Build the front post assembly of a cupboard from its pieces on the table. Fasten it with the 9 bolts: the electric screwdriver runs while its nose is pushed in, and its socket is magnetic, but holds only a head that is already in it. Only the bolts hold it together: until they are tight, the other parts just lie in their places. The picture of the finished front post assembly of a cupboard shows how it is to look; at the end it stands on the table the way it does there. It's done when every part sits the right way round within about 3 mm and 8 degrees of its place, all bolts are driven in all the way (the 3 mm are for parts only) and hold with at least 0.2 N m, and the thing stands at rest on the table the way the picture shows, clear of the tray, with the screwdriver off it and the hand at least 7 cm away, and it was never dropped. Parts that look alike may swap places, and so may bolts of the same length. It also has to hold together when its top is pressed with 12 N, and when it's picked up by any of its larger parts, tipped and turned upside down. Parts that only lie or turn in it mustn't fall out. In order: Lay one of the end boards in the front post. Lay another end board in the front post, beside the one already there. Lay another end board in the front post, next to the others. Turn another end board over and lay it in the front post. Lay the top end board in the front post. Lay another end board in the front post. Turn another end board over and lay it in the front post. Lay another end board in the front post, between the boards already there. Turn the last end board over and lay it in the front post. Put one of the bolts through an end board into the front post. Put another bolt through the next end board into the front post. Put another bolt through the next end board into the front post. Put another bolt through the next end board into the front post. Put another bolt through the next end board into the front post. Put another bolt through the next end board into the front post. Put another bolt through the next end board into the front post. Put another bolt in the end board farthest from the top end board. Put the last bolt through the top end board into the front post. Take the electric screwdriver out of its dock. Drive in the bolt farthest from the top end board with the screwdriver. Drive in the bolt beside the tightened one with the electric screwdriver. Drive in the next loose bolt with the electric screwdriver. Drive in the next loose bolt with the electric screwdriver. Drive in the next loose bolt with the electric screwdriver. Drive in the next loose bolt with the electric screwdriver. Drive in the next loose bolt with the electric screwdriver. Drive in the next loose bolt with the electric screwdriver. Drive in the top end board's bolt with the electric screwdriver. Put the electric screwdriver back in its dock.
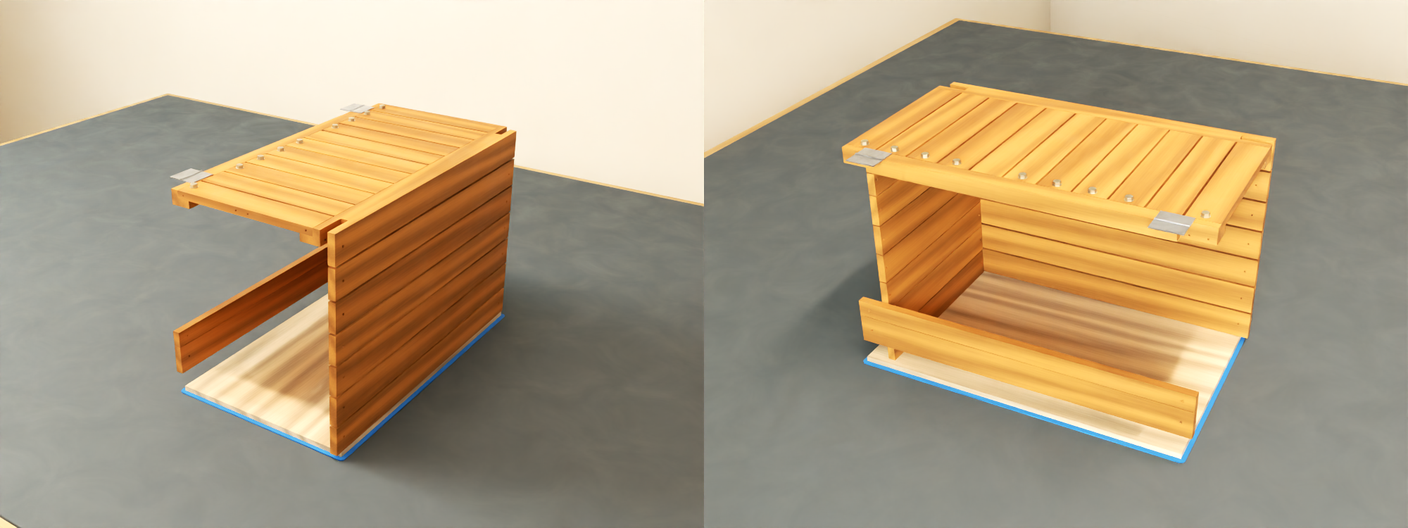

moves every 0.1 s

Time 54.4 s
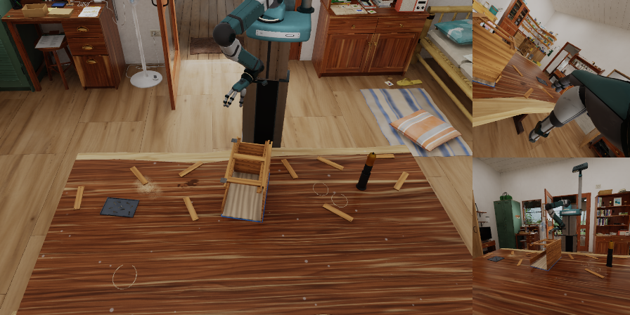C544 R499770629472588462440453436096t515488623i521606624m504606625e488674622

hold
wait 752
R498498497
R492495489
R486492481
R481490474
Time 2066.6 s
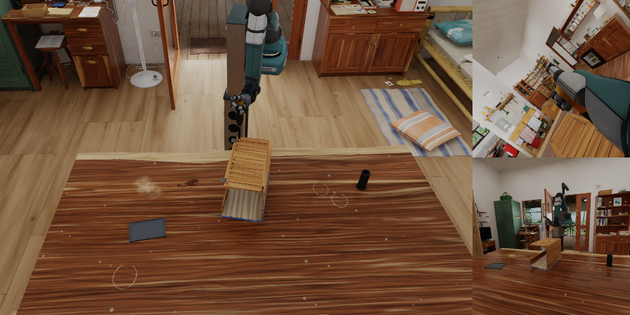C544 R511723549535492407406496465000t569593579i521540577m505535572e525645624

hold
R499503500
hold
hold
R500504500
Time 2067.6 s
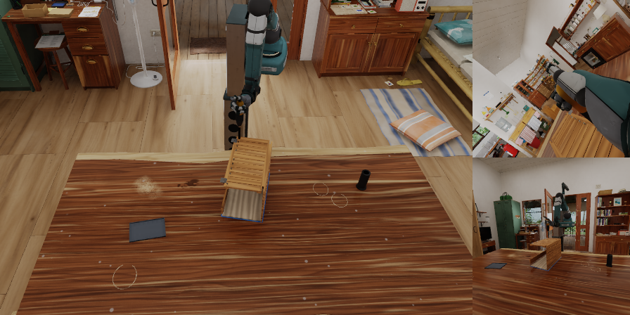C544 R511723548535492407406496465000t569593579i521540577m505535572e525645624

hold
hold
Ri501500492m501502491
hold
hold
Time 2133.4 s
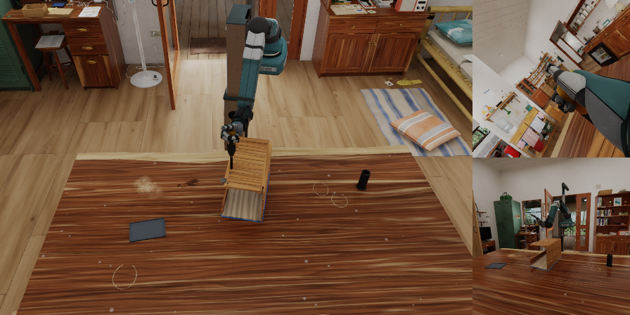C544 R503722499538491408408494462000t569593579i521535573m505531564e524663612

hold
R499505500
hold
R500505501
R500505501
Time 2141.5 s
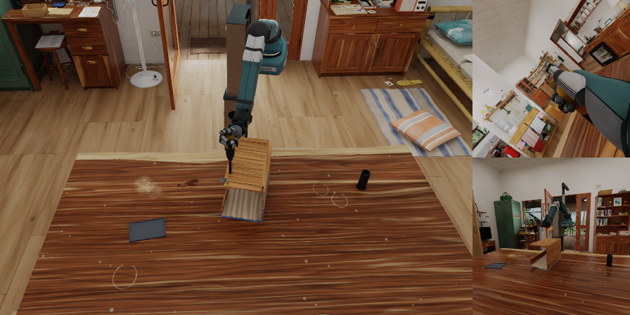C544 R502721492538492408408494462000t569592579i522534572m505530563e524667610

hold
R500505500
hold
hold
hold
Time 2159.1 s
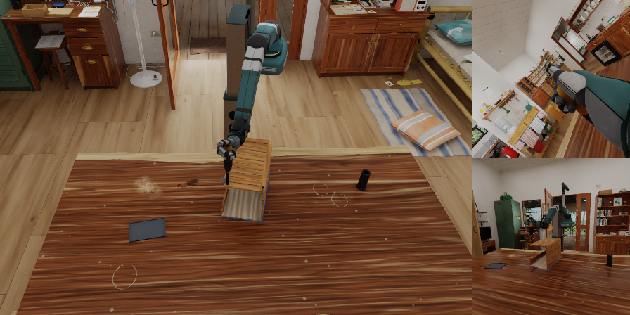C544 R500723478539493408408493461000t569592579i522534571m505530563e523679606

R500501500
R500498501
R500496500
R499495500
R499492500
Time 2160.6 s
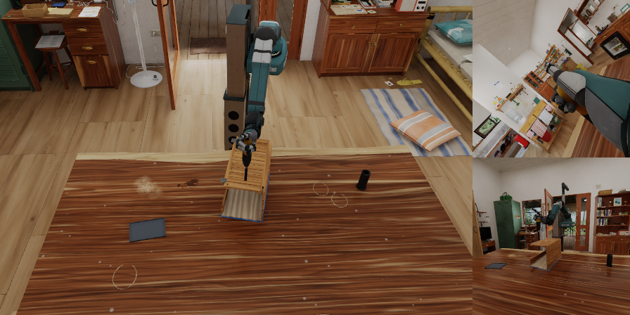C544 R521714477548492413412494452000t569592579i522534571m505530563e531671607

R550507498501493500500
R550508501500493500500
R551508505500493500500
R551507507501493501500
R551506508501493501500
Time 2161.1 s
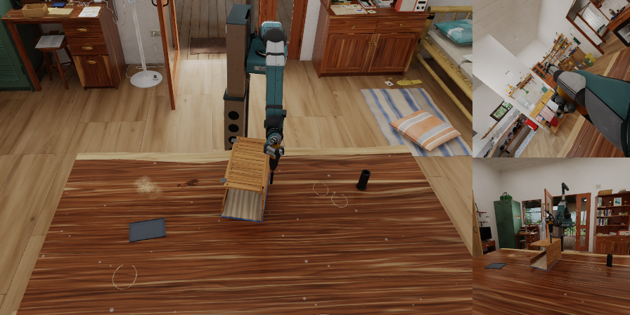C544 R548718478559492419419494442000t569592579i522534571m505530563e541672606

R550506508500493500500
R550508508500493500500
R550508510501493500500
R550507512501493501500
R551506513500493501500
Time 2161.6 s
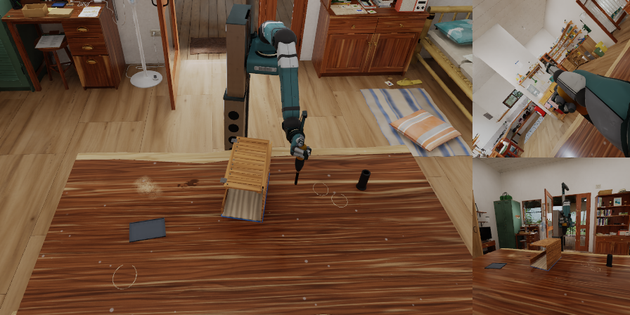C544 R574722483569492428427494432000t569592579i522534571m505530563e551673606

R552508514500492500500
R550509516501493500500
R548509517501493501500
R548506518500493501500
R549505518500492500500
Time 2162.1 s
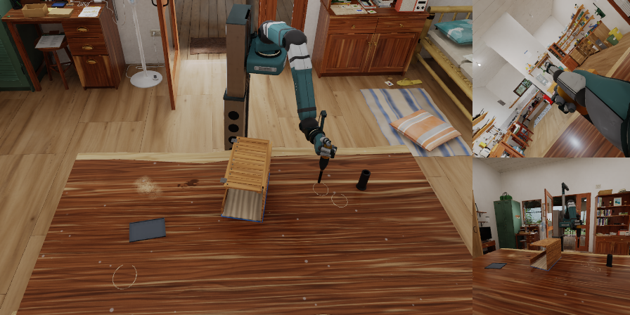C544 R601727491578492437437494423000t569592579i522534571m505530563e562674607

R549505519501492500500
R548506521501492501500
R547505524500493501500
R545504526500493500500
R543504526500493500500
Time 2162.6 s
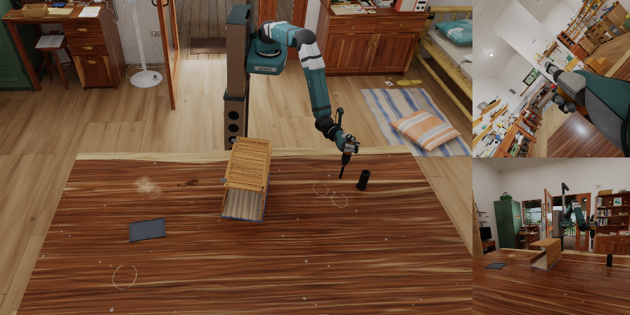C544 R625730503585492448448495415000t569592579i522534571m505530563e572675610

R542505527500493501500
R543507528500493501500
R543507530501492500500
R541507530501493500500
R539506530500493501500
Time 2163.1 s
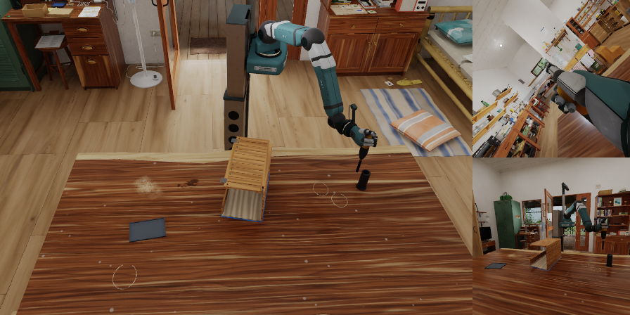C544 R647734517591492460460495409000t569592579i522534571m505530563e582676614

R538506531500493501500
R536507531500493500500
R530507527500494500500
R523509521500495501500
R514512512
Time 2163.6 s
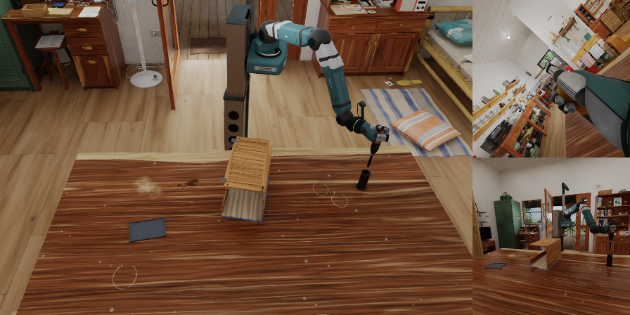C544 R663739531595492470469495405000t569593579i522534571m505530563e590678619

R506514505
R502509502
hold
R500499501
hold
hold
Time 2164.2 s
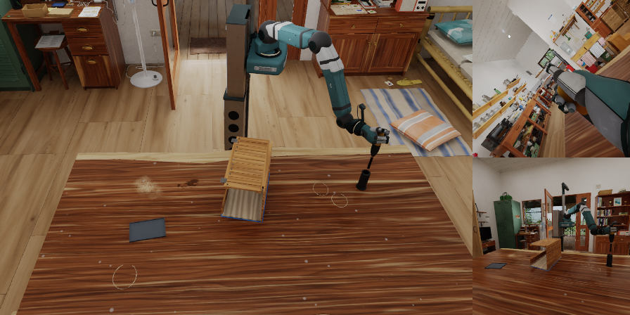C544 R664742531595492470470495405000t569593579i522534571m505530563e592681618

hold
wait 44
R500504501
R501513501
R501522501
R500528501500500501500
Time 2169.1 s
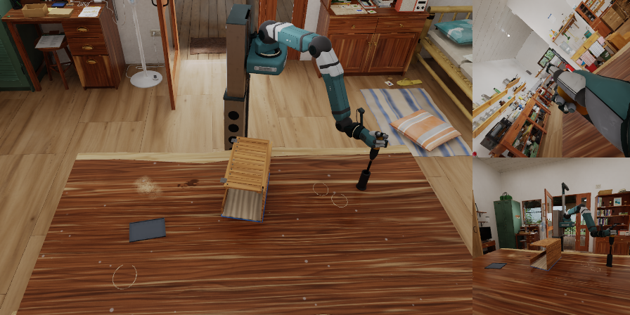C544 R664749531595492470470495405000t569593579i522534571m505530563e592686618

R499531501
R499532500
R499531500
R500527501
R499521501
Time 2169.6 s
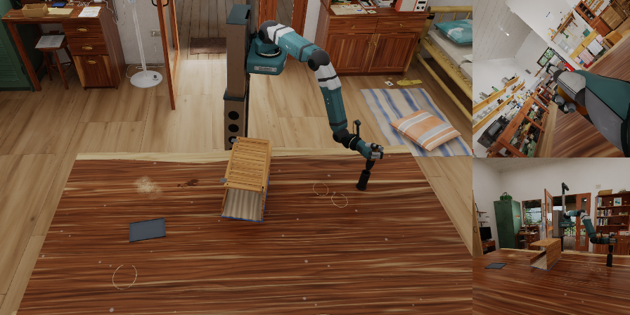C544 R664765532595492470470495405000t569593579i522534571m505530563e593701617

R498515501
R498511500
R499509500
R500508500
hold
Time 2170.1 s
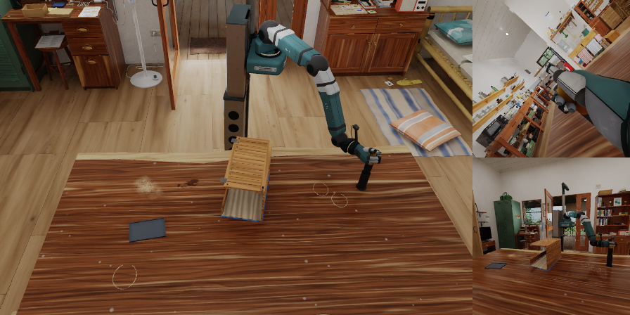C544 R664771532595492470470494405000t569593579i522534571m505530563e593708617

hold
hold
hold
hold
hold
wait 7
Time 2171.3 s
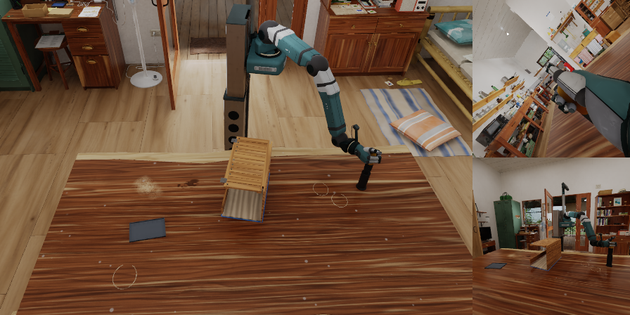C544 R664771532595493470470494405000t569592579i522534571m505530563e593708617

hold
R498500499501500499500t498501501i500502495m501504496
Ri500511514m500510519
Ri501532529m500530540
Ri502540527m500550544
Rt496503499i502537517m500542525
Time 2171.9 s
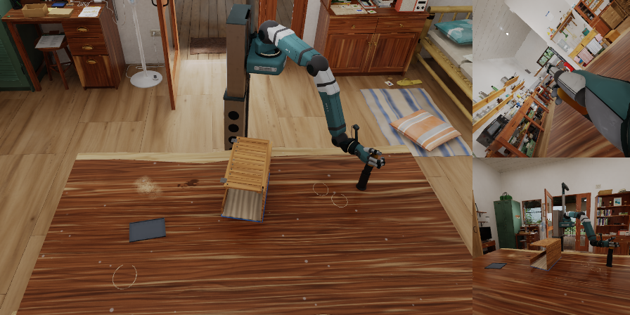C544 R664771532595492470470495405000t567593580i523568601m505567607e593708617

Ri501519507m500523509
Ri500508502m500511502
Rt499501500i500501500
hold
Rm500501500
hold
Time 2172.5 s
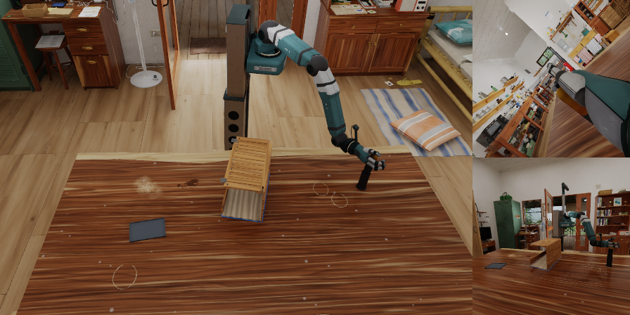C544 R664771532595492470470495405000t565596580i523580605m505584611e593708617

hold
R498500501
R495500504
R494495505
R496486503500500500500
R499478501
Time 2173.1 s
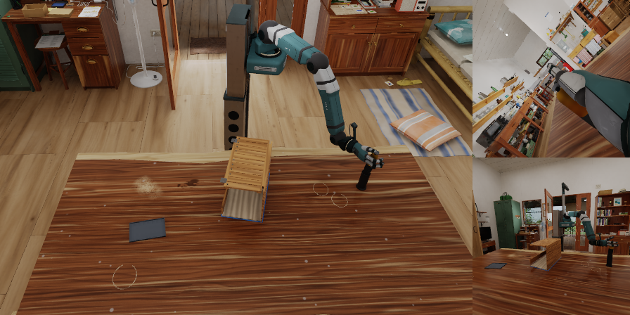C544 R662768533595492470469495405000t565596580i523580605m505584611e593704617

R501471500
R502466499
R501465500
R500469500
R500476500
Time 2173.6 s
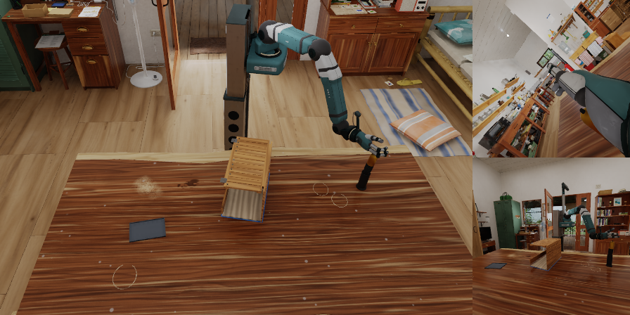C544 R662752533595492470469495405000t565596580i523580605m505584611e592688617

R500484500
R500492500
hold
hold
hold
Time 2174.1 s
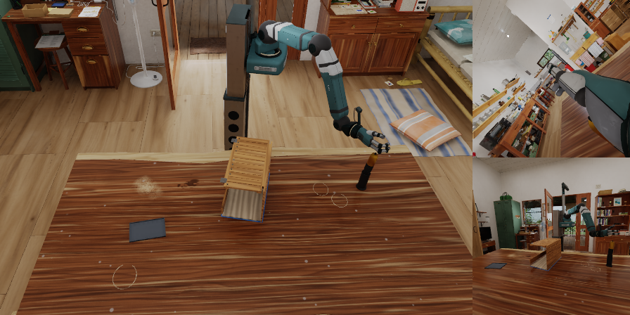C544 R662747533595492470469495405000t565596580i523580605m505584611e592684618

hold
hold
hold
hold
hold
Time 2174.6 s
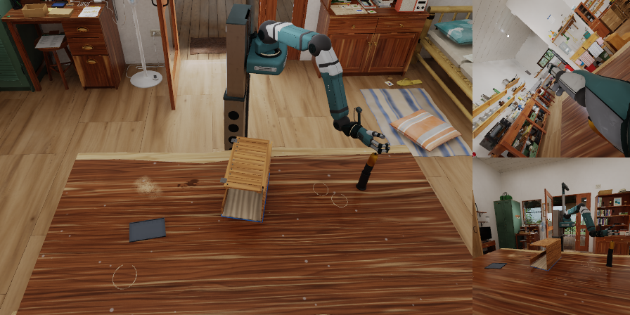C544 R662747533595492470469495405000t565596580i523580605m505584611e592684618

done
